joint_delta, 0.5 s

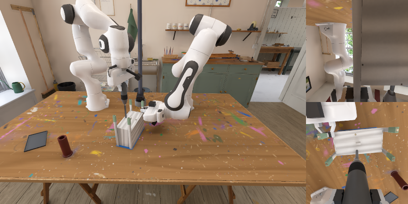R joints 38 -14 4 137 1 57 -28, 399 -51 316, 0 1 -100, 94 -35 0, 35. L joints -30 27 48 151 85 65 12, 332 48 144, -27 -96 -9, 96 -27 0, 8. Camera 1107 108 591, -89 0 -45, -1 100 1

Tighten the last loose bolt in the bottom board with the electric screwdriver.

R499504502505496494503465 L501501499500501498498492
